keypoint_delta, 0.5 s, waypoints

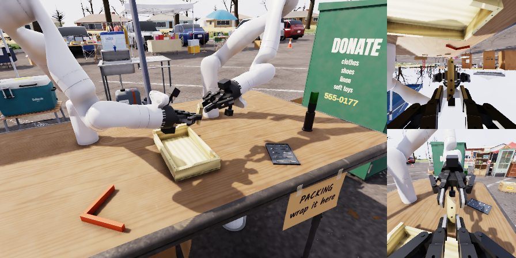R -8 277 685, 78 26 58, 60 0 -80, 13. L 36 251 716, -78 25 -57, 59 0 -81, 31. Camera 460, -2 43 90, 100 4 0

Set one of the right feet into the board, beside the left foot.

R460482532476583465465571493 L570454534520569520541597528
